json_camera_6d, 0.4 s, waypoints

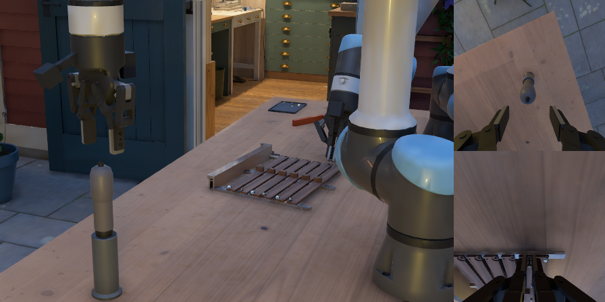R 268 2 1606, -21 98 -6, 87 16 -47, 6. L -183 -23 939, -1 96 29, -71 -21 67, 63. Camera 513, 1 -96 -29
{"right": {"position": [0.268, 0.002, 1.606], "rotation": [0.453, 0.152, 0.878, 0.867, 0.155, -0.474], "gripper": 0.006}, "left": {"position": [-0.183, -0.023, 0.939], "rotation": [-0.701, 0.201, -0.684, -0.713, -0.210, 0.669], "gripper": 0.063}}

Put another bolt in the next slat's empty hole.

{"right": {"position": [0.268, 0.004, 1.607], "rotation": [0.454, 0.151, 0.878, 0.866, 0.156, -0.474], "gripper": 0.005}, "left": {"position": [-0.183, -0.023, 0.939], "rotation": [-0.701, 0.202, -0.684, -0.713, -0.210, 0.669], "gripper": 0.063}}
